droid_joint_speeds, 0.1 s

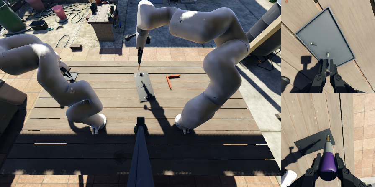R joints 28 13 8 92 3 71 -46, 508 4 287, 1 10 -100, 99 -16 -1, 34. L joints -27 28 -13 110 10 44 8, 475 673 50, -1 -2 -100, 81 -59 0, 8. Camera -97 0 788, 46 0 -89, 0 -100 0

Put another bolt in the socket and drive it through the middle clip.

[0.00, 0.00, 0.00, 0.00, 0.00, 0.00, 0.00, 1.00, -0.02, 0.10, 0.02, -0.01, 0.03, -0.09, -0.03, 0.90]
